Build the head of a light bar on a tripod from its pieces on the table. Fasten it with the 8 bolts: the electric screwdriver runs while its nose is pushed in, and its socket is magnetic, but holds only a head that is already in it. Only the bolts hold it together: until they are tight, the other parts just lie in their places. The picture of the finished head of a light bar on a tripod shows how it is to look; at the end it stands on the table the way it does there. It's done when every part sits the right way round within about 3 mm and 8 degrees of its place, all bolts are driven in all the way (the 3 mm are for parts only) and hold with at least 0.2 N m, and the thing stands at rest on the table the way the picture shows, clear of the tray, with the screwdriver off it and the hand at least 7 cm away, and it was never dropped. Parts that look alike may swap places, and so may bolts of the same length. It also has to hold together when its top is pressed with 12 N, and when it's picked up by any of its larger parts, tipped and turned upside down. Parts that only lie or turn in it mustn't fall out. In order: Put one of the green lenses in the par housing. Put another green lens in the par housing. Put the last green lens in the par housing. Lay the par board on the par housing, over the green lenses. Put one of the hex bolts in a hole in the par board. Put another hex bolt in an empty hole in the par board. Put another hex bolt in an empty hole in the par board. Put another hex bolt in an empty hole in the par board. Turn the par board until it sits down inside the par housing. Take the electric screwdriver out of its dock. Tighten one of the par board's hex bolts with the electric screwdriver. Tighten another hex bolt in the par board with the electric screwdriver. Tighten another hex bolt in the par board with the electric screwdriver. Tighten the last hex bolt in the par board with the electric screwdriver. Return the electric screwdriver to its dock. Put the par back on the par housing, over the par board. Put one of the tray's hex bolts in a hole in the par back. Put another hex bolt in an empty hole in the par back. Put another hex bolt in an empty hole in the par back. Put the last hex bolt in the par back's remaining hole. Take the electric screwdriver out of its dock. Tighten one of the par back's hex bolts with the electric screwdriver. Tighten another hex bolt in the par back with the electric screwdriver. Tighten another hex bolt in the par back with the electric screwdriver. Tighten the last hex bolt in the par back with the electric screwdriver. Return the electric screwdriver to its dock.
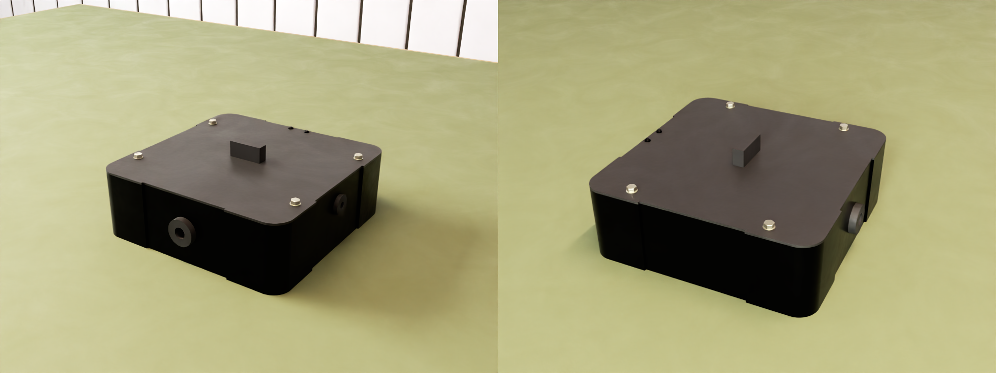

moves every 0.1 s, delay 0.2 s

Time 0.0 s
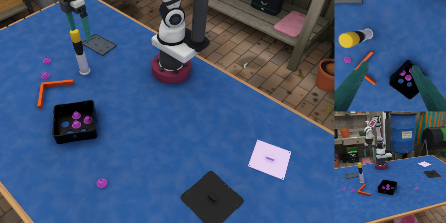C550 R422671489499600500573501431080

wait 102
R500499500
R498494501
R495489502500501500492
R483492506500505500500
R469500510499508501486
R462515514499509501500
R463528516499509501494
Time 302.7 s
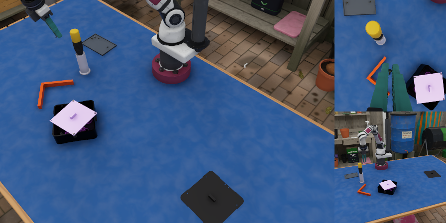C550 R402672490518596519568502427006

R491528475512468495500
R490526475512468496500
R490525475512468498500
R490524475512468499500
R490522474513468501500
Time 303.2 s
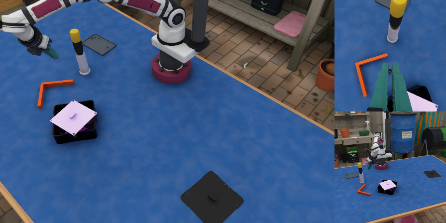C550 R396687476509586550598501480006

R492521473513468502500
R494521472512467503500
R495520472511467505500
R496519471511468507500
R496518470510468508500
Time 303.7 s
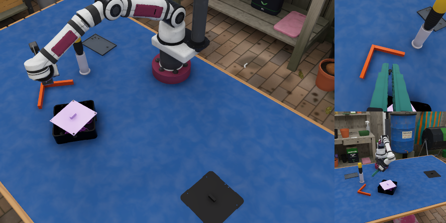C550 R392698462474572565593501536006

R496518470509468508500
R496518470509468509500
R498518470508468510500
R499518471506469511500
R501518473504470511500
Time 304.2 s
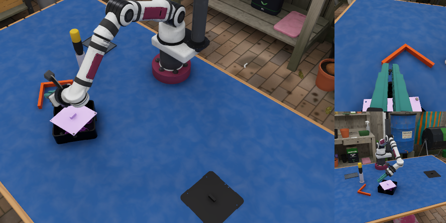C550 R390708447432553550560501580006

R501517476503473510500
R502515479502476508500
R502514485501483506500
R502514492500490503500
R500509497
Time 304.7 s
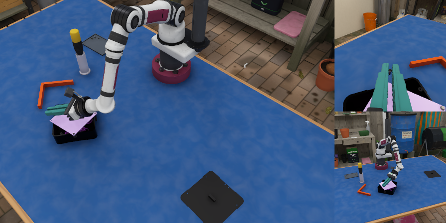C550 R391716434408536515516501599006

hold
R500500500500500500500
hold
R500500500
hold
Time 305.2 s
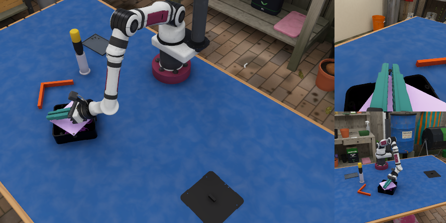C550 R392719432407535510511501599006

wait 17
R500503499501500499500
R499505498501500498500
R499504499
R499502500500500499500
R500500500500500499500
hold
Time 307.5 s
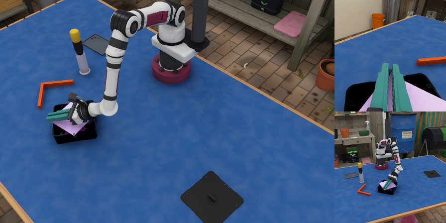C550 R391720432407536510511500599006

hold
hold
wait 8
R500500500499500501500
R501500500498500503500
R501500500498500504500
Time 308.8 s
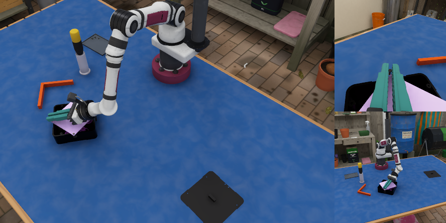C550 R391720432408537510511500599006

R501500500499500503500
hold
hold
hold
hold
hold
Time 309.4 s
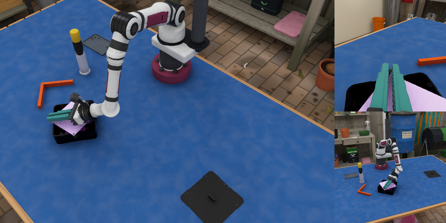C550 R392720432406533509511503599006

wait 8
R500500500499500499500
R499500500499500497500
R499500500499500497500
hold
hold
hold
hold
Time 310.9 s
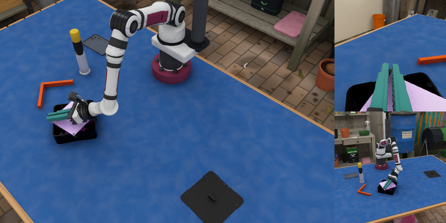C550 R391720432407536509511504599006

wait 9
R500501500
R500502500
R500503500
R500503500
R500503500
hold
R500501500
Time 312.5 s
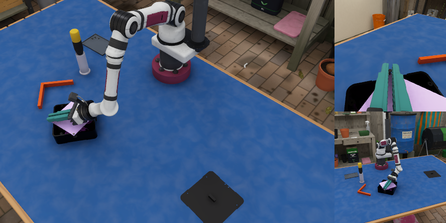C550 R391721432407536509511504599006

hold
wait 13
R500501500
R500502500
hold
hold
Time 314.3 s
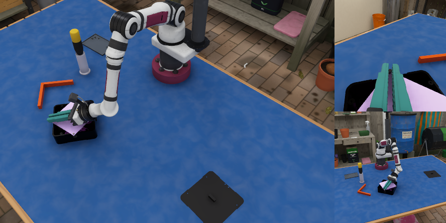C550 R391722432407536509511504599006

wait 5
R500500500500500500514
R500500500500500500506
hold
hold
hold
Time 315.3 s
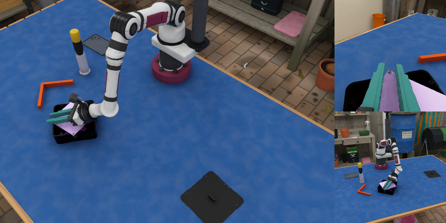C550 R391722432407536509511504599014

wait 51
R500499500
R500492500500500499500
R501486501500503498505
R503488502499511494500
R506493502497518490500
R508496502495523487500
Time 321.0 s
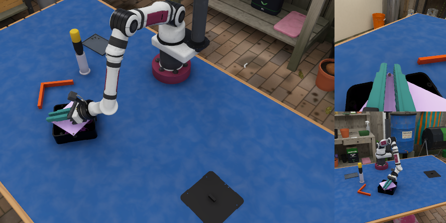C550 R392719432408537510512504599015

R509497502494526486500
R510498501493527486500
R511499502491528486503
R512498502489529486500
R513497502487530487505
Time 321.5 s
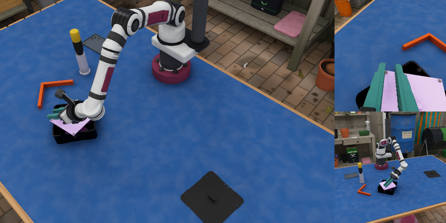C550 R395717433428557539551505586017

R513497502486530488500
R512497503485530489500
R511496503484530491500
R511496502484531493503
R511497502483531495500
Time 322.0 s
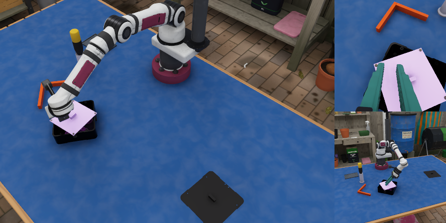C550 R401715435468580551588505548022

R511497502482531497500
R511497503482531499500
R511497503482530500500
R510498503483529502500
R509499502484527503504
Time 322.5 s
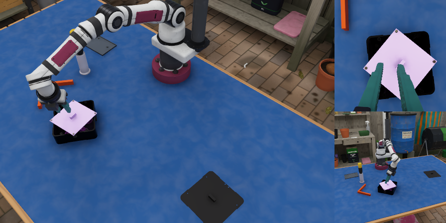C550 R407714436498595531600504495025

R508499502486525504500
R507500502488521504500
R505504501492515503500
R502507501495508502497
R501506500498503501500
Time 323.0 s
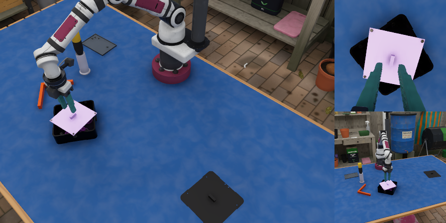C550 R412714437500600505587502450029

hold
hold
hold
hold
hold
hold
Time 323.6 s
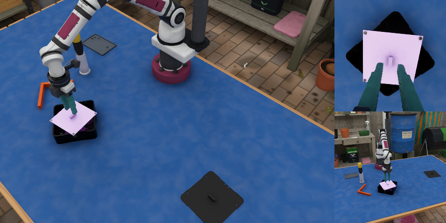C550 R413716438499600500583501444026

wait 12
R500501500500501500496
R500505500
R500510500500500500494
R500514500
R501515500
R501514500
R500511500
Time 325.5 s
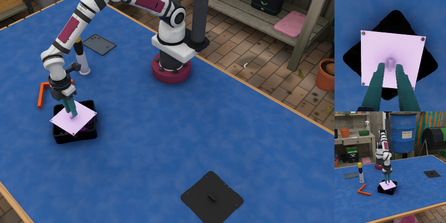C550 R413720438499600500582501443020

hold
R500502500
hold
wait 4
R500500500500500500480
hold
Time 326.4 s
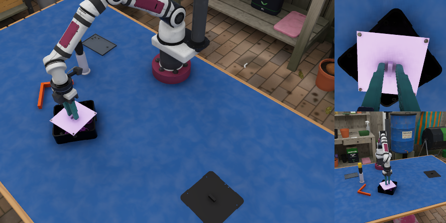C550 R413724438499600500582501443020

hold
hold
hold
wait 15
R500498500
R500493500
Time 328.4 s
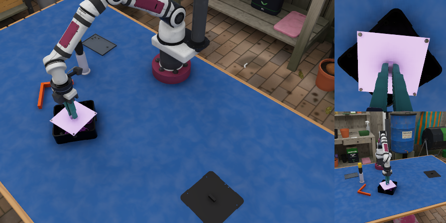C550 R413724438499600500582501443007

R500490500500498500500
R500491500500492500500
R500495500500486500500
R500498500500483500500
R500499500500482500500
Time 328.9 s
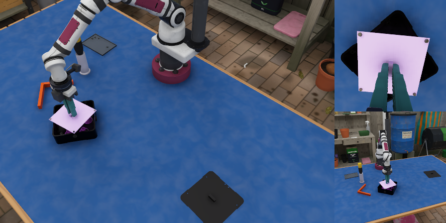C550 R413721438499600500586501449007

R500500500500481501500
R500500500499481501500
R500500500499481500500
R500500501500482500500
R500500501500482501500
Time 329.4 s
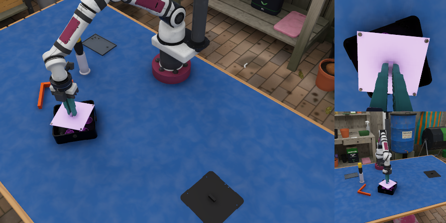C550 R412721437498600499598502480007

R501501500500481501500
R500501500500482500500
R500503500500485500500
R500507500499491500500
R500509500499496500500
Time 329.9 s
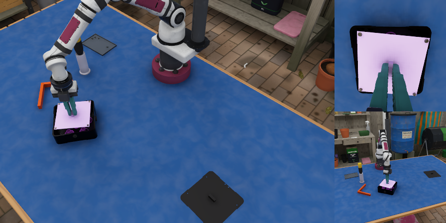C550 R412721437498600498599502512007

hold
hold
hold
hold
hold
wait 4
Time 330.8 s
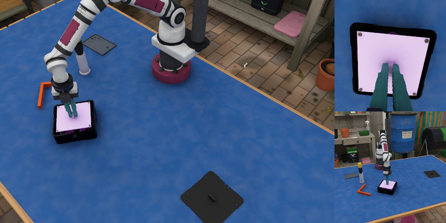C550 R412723437498600497598503518007

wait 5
R500501500
R500503500
R500505500
R500505500
R500505500
R500500500500500500500
hold
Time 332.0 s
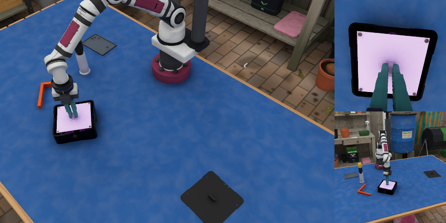C550 R412725437498600498598502518007

hold
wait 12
R500499500
R500497500
R500495500
hold
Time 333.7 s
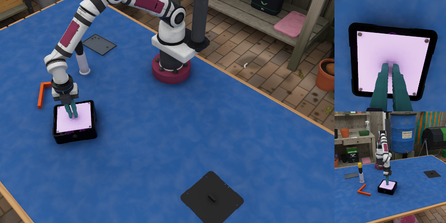C550 R412724437498600498598502518007

hold
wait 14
R499500499
hold
hold
hold
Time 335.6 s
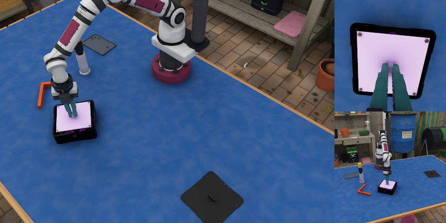C550 R412723437498600498598502518007

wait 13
R500502500
R500505500
R500506500
R500505500
R500503500
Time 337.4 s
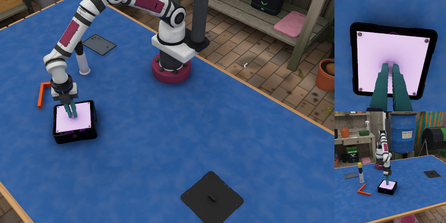C550 R412724437498600498598502518007

R500503500
R500503500
R500503500
R500503500
R500503500
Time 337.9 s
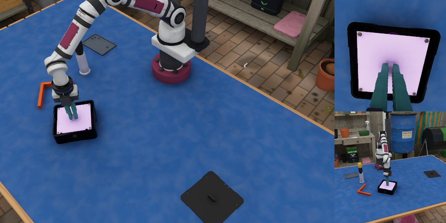C550 R412726437498600498598502518007

hold
R500501500
hold
hold
hold
hold
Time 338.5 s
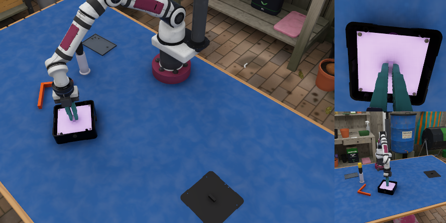C550 R412728437498600498598502518007

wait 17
R500502500
R500504500
R501504500
hold
hold
hold
hold
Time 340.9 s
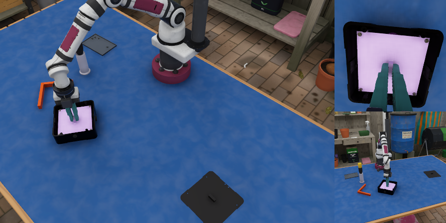C550 R412729437498600498598502518007

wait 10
R500502500
R500504500
R500504500
R500503500
hold
R500502500
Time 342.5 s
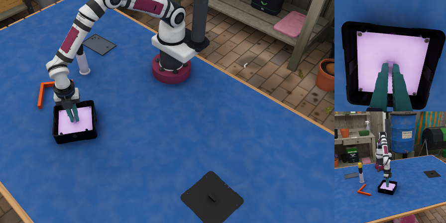C550 R412730437498600498598502518007

hold
R500502500
R500502500
R500503500
R500504500
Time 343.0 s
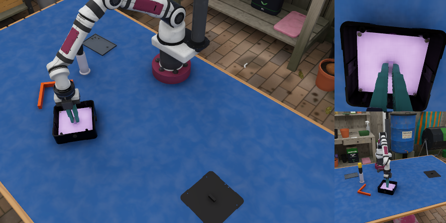C550 R412731437498600498598502518007

hold
R500500500500500500500
hold
hold
hold
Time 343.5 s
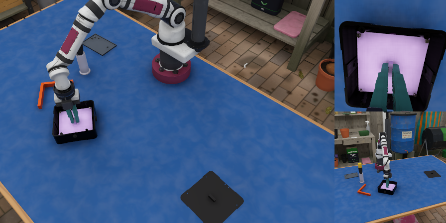C550 R412732437499600497598502518007

hold
hold
hold
hold
hold
